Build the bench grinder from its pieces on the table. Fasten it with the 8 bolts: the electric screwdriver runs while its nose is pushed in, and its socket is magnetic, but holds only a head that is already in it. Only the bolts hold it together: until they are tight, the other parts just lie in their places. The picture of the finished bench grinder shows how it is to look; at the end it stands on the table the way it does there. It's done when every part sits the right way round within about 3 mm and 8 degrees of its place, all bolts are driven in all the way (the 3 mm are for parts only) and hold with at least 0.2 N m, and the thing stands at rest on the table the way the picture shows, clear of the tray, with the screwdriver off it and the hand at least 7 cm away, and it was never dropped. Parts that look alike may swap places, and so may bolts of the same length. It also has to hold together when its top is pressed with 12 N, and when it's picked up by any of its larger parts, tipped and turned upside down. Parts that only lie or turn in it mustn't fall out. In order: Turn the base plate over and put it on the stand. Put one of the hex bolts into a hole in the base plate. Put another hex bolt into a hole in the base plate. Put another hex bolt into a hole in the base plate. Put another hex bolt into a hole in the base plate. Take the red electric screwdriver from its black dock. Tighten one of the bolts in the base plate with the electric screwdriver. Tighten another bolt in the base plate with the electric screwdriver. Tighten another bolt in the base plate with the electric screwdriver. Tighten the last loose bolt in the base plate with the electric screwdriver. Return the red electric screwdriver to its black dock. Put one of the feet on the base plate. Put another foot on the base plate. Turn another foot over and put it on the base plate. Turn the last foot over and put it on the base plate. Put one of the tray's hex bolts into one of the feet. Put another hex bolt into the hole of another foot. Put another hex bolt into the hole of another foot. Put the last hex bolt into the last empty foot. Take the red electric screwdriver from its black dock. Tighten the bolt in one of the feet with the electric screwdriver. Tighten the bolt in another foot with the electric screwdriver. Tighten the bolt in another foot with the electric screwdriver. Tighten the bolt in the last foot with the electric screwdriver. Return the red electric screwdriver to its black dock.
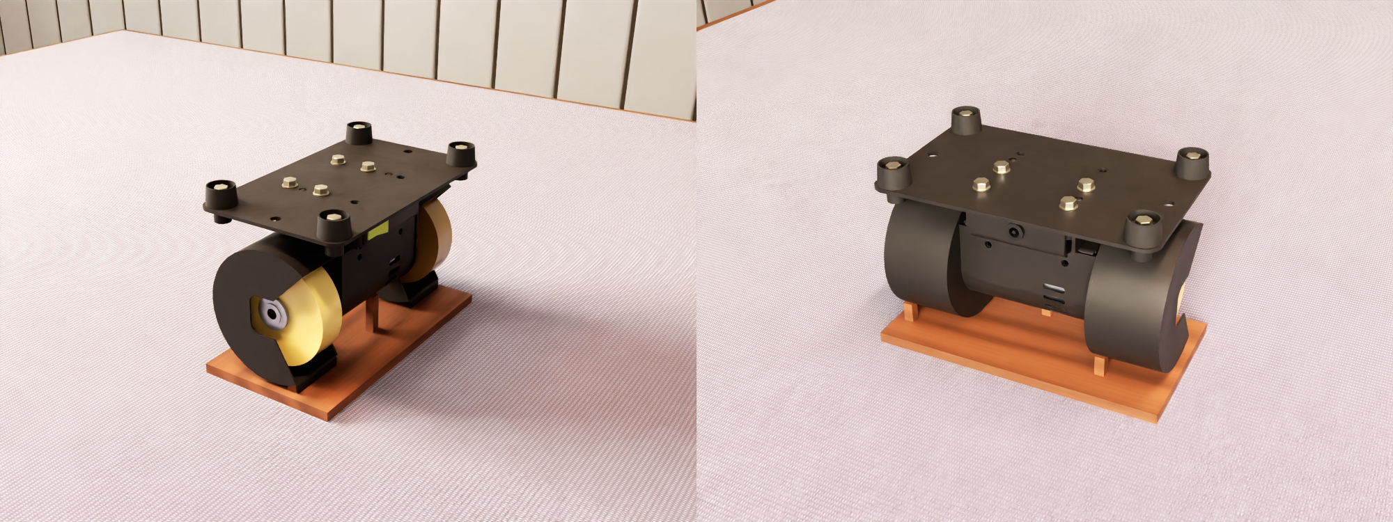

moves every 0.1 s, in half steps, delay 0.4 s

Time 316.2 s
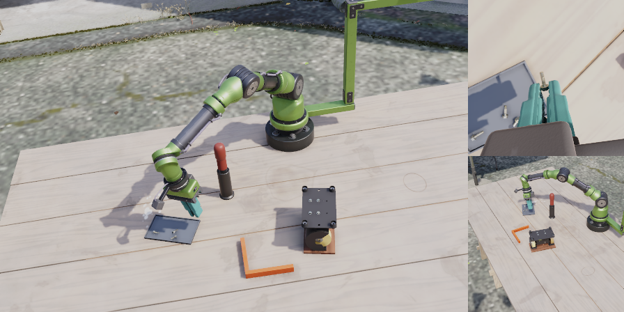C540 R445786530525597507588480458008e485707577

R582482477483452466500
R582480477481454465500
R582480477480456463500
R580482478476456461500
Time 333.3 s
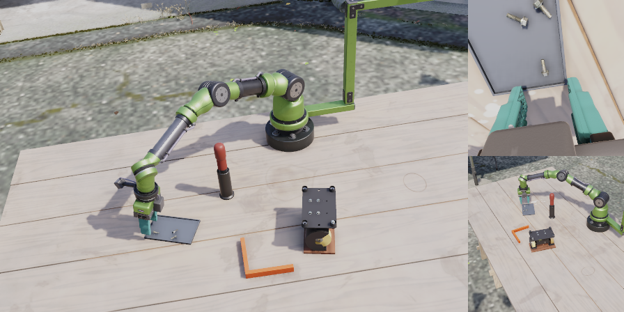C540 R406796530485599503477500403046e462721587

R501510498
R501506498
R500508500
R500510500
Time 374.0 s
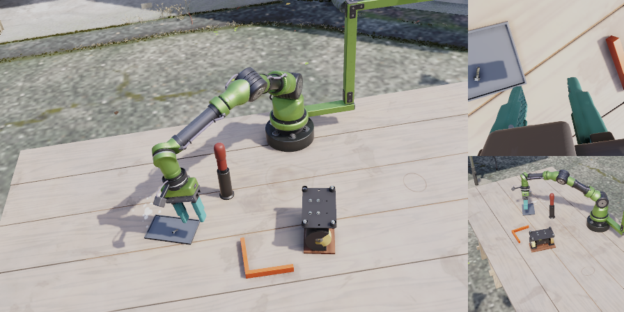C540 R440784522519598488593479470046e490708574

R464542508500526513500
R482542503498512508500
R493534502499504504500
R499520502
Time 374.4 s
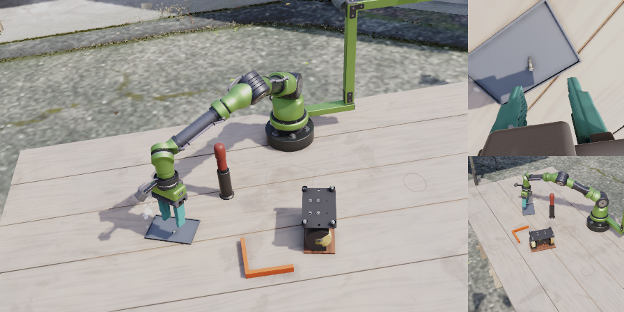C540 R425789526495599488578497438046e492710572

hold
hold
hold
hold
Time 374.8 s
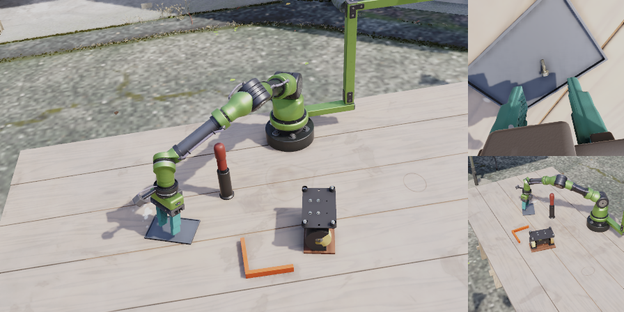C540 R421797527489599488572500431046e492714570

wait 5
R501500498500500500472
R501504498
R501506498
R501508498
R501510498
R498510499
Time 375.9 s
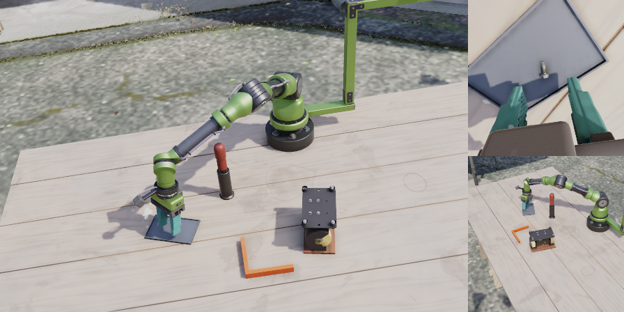C540 R421797526489599488572500431046e492714569

R498508499
R498508499
R501508498
R500510500
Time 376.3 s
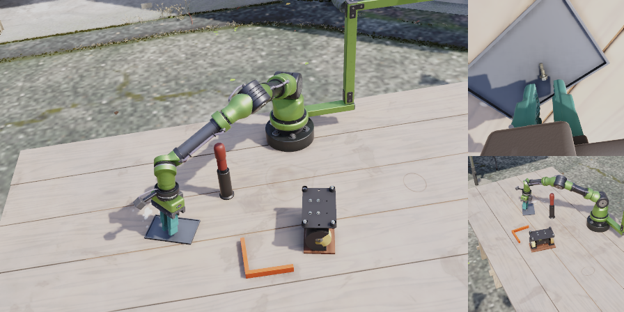C540 R421799526489599488573500431018e491715569

R500510500
R500508500
R500506500
R500504500
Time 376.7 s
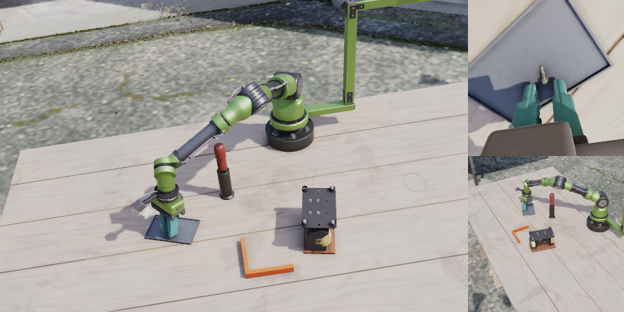C540 R421800526489599488572500431018e491716569

hold
R500502500500502500482
hold
R500500500
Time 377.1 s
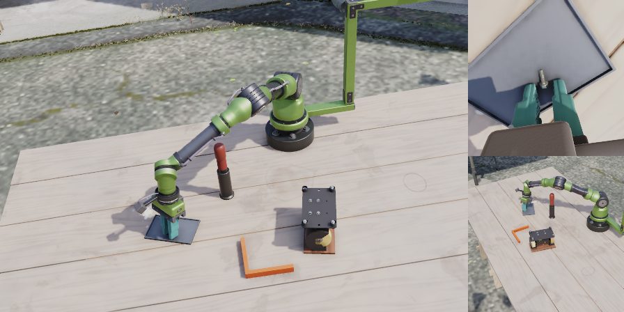C540 R421802526489599488573500431018e491717568

hold
hold
hold
hold
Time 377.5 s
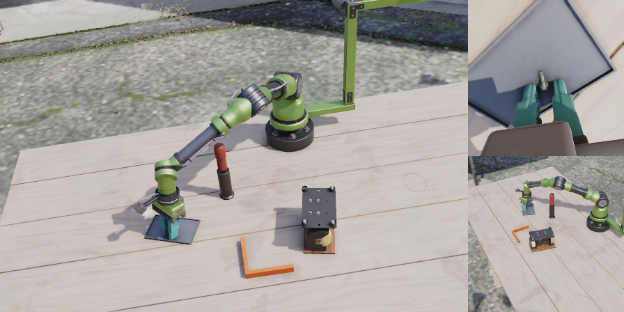C540 R421803526489599488572500431018e491718568

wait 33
R500486500
R500470500501498498500
R511456499502492494500
R525452501503486490500
R549470505504474480500
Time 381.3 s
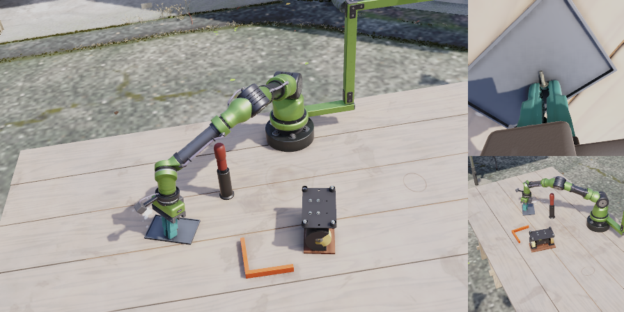C540 R421803526489599488572500430008e491718568

R569496508505460470500
R581510510502454465500
R585512509498452464500
R587506508497450463500
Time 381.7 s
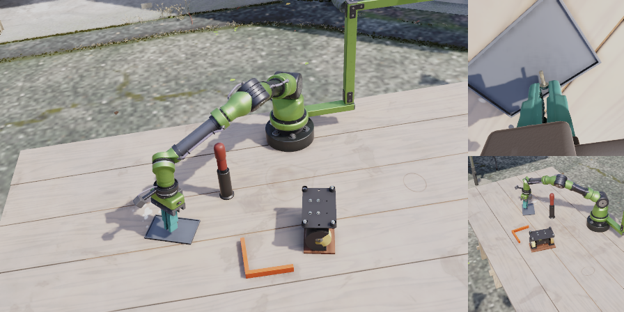C540 R424794526493599489576498435008e491713570

R586498507493452462500
R586494507488452463500
R585492509486452462500
R583490509484454464500
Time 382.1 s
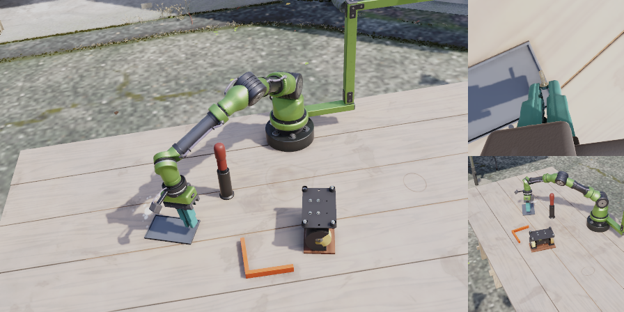C540 R440795528520598492590478463008e489710573

R581488508480456463500
R579482508478458464500
R579476508476458463500
R577472509472460462500
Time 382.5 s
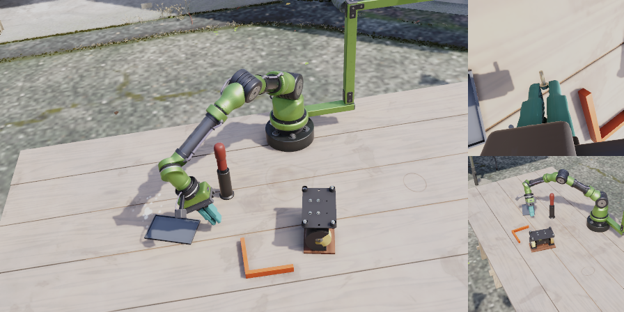C540 R459794529548588497588452499008e486709575

R574472510470462462500
R572470510470464462500
R570468509467466463500
R568464510466468462500
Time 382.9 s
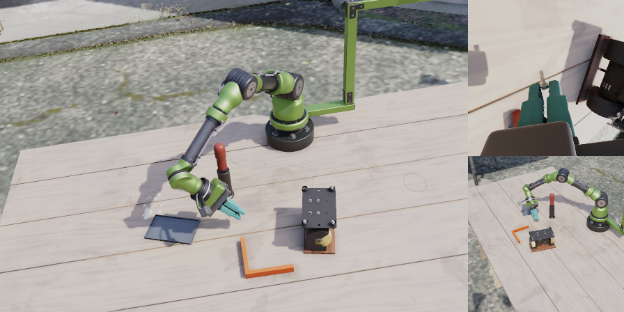C540 R477790530570571503566434536008e483709577

R566462510464468462500
R564460509464470462500
R560458510462472461500
R557456513460476460500
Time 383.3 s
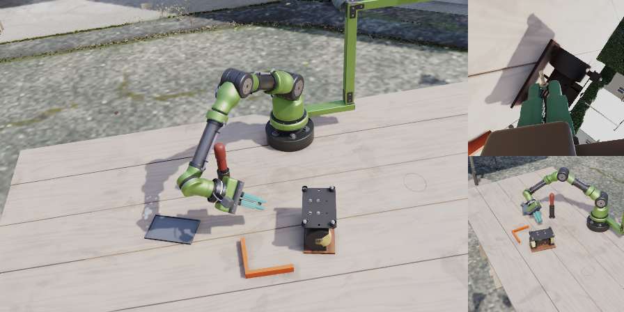C540 R494783532586551510532432566008e480709579

R559456514460478460500
R555456513462478461500
R546460512464480462500
R535478509470486470500
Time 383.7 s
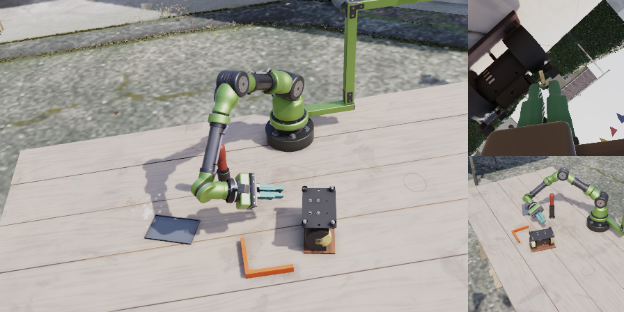C540 R508774534594529519497451587008e477710581

R525502506479492479500
R513516504489496488500
R504520501
R500514500
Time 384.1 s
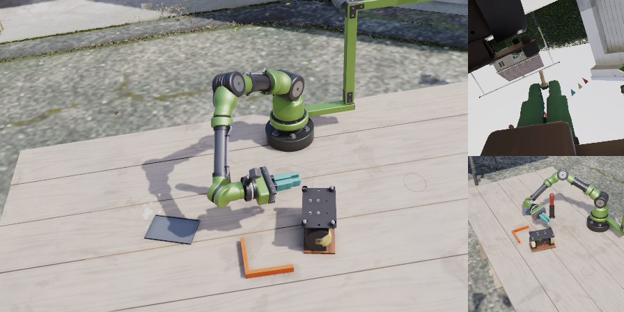C540 R520764537595508529472484595008e474712581

hold
hold
hold
hold
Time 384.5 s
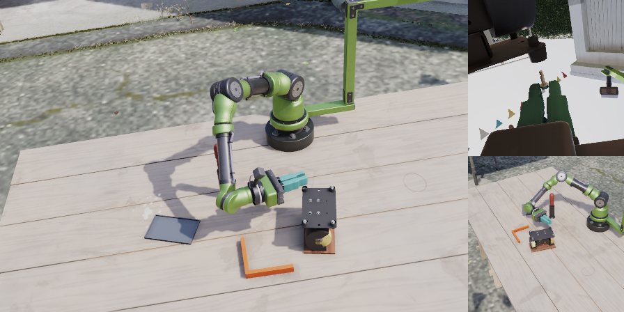C540 R523766538594502533467497594008e472717580

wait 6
R502502501
R502504501
R502506501
R502508501
R502508501
R502508501
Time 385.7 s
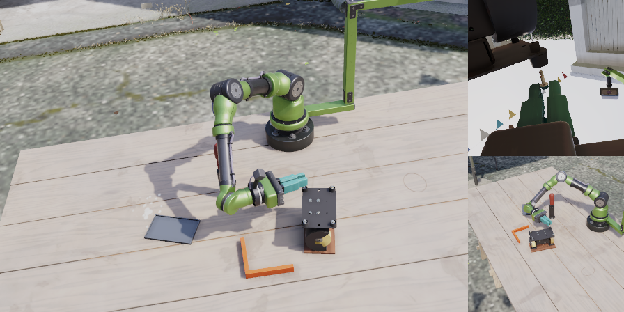C540 R523767538595502533468496595008e472717580

R504506501
R507502504
R509500505
R505500506
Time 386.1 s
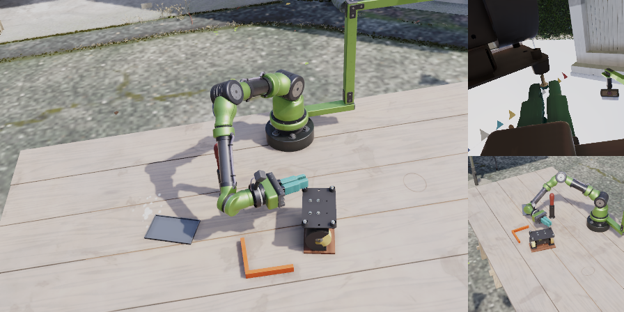C540 R524769538595502533468496595008e472718579

R498500506
R493500502
R493500502
R492500500
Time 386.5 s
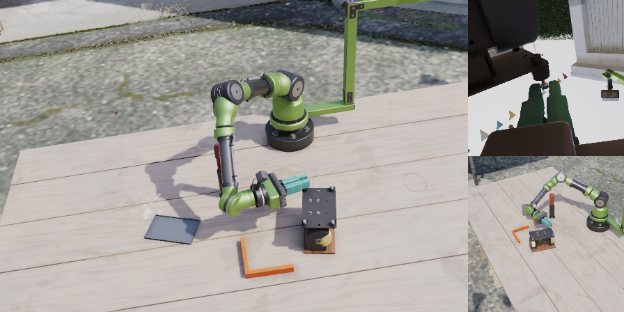C540 R525770539595502533468496595008e473717579

R493500496
R496500493
R498500493
R502500494
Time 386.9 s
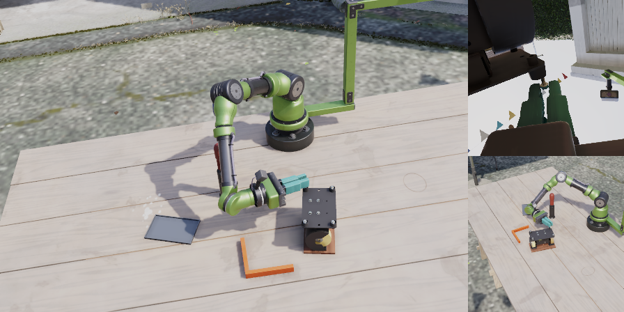C540 R524770539595502533468496595008e472717579

R504500493
R506502494
R509502499
R508500502
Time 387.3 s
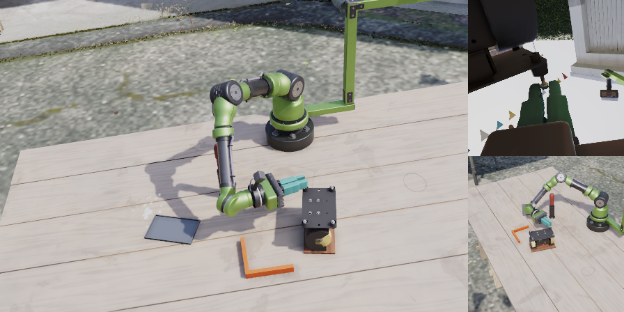C540 R523770538594502533467496594008e472718579

R505498504
R505500506
R502500507
R498500508
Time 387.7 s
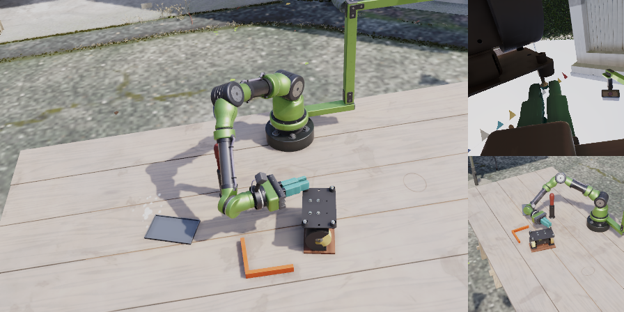C540 R525770537595502533468496595008e473719578

R494500505
R494500498
R495500494
R497502495
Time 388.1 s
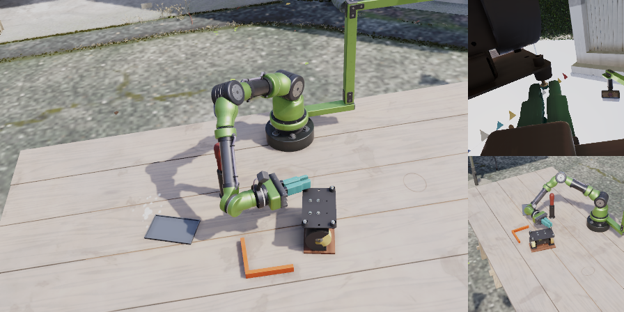C540 R526770538595502533468496595008e473718579

hold
R500504500
hold
R499506502
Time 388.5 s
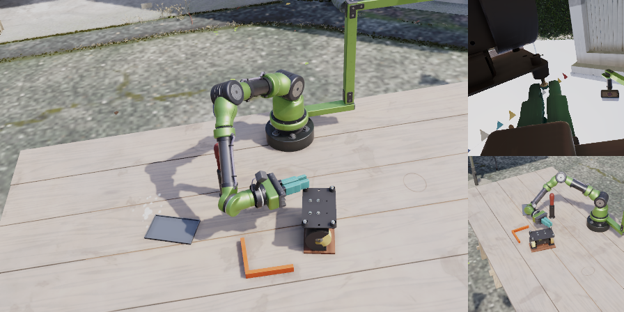C540 R524770538595502533468496595008e473718579

R499508502
R500500500500500500500
hold
hold
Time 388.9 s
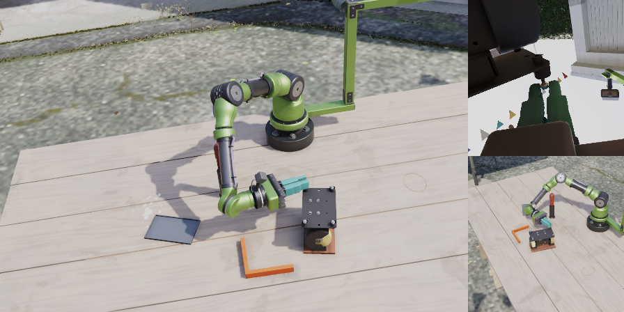C540 R524770538595502533467496594008e472719579

hold
hold
hold
hold
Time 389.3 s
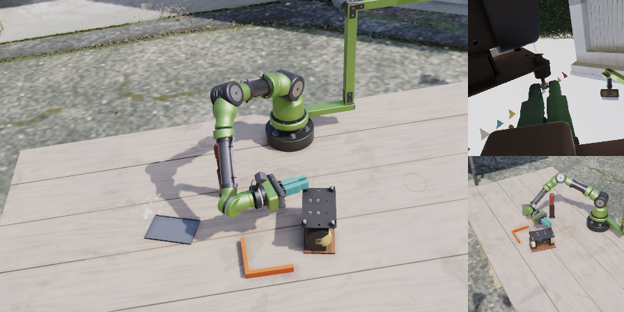C540 R524770538595502532468496595008e472719579

hold
hold
hold
hold
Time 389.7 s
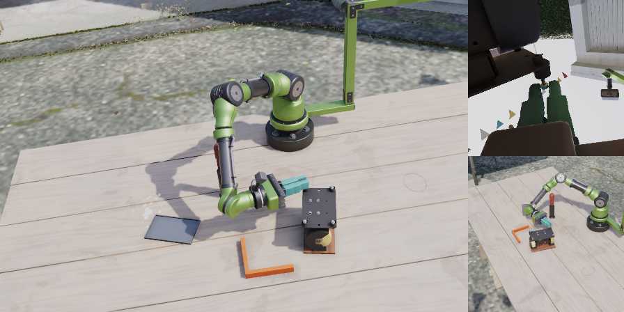C540 R524770538595502532468496595008e472719579

hold
R501502502499500502500
R501504502
hold
R500502500
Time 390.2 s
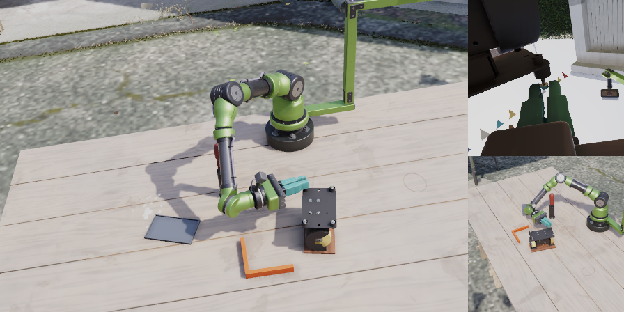C540 R524770538595502532468496595008e472719579

hold
R498502499
R498502499
R498502499
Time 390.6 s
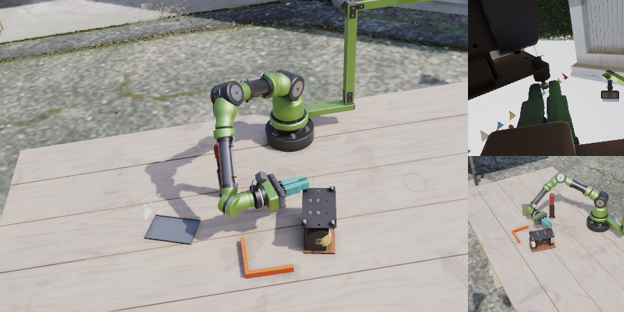C540 R524770538595503532468496595008e473718579

hold
R501502498
hold
R502502499
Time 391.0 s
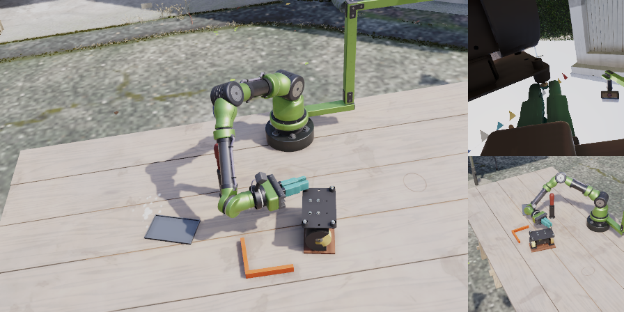C540 R524771538595503532468496595008e472719579

R502502499
R502502501
R502502501
R501502502
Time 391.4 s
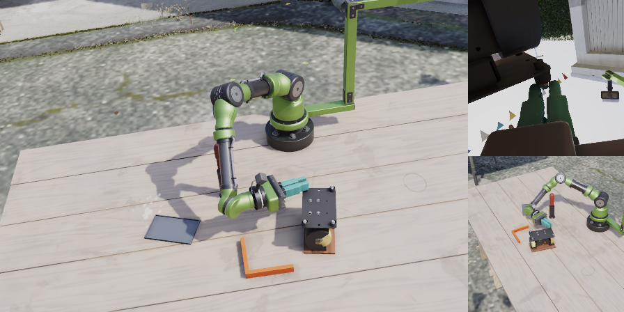C540 R524771538595503532468496595008e472719578

hold
R499502502
R497502503
R498502501
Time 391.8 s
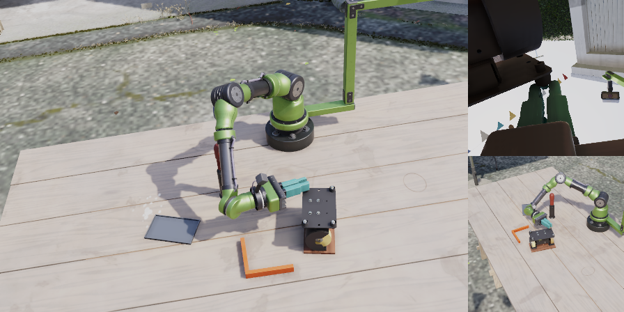C540 R525772538595503532468496595008e473719578

hold
R501502498
hold
hold
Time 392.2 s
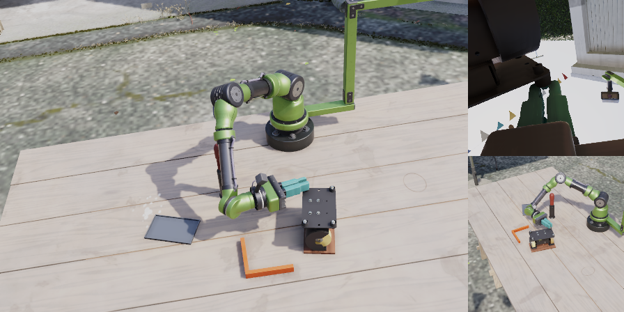C540 R524772539595502532468496595008e472719578

hold
hold
Re517492491
hold
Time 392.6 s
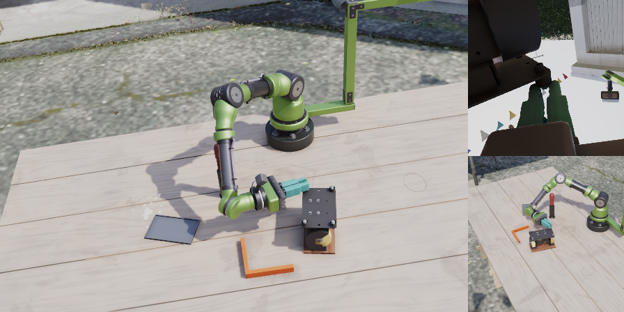C540 R524772538595502532468496595008e472720578

hold
hold
hold
hold
hold
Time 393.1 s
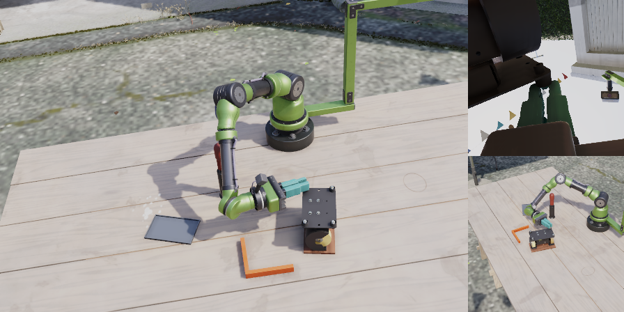C540 R524772538595502533468496595008e474718577

hold
hold
hold
hold
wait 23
